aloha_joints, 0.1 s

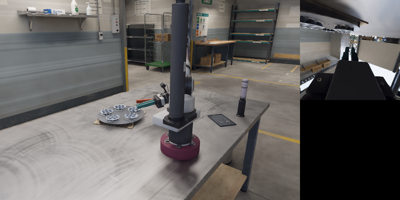R joints 57 57 117 37 96 -25, 313 -78 102, 55 81 -21, -83 56 -2, 6. Camera -425 704 510, 61 -72 -33, -77 -64 -1
[0.994, 0.998, 2.040, 0.654, 1.681, -0.429, 0.08]

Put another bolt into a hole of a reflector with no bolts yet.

[0.922, 1.118, 1.953, 0.629, 1.785, -0.441, 0.07]
